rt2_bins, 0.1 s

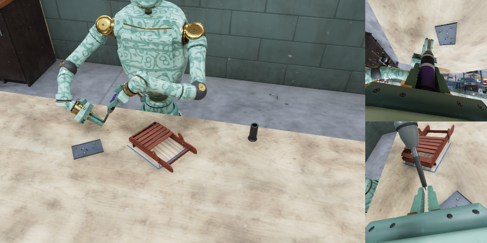R 481 -158 108, -7 80 -60, 100 8 0, 9. L 474 -85 236, 6 -74 -67, 100 8 1, 32. Base. Camera 1659 533 1214, -74 -17 -65, -22 98 0

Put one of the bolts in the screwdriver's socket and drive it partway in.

0 132 120 129 118 122 132 232 128 128 128 128 128 128 254 128 128 128
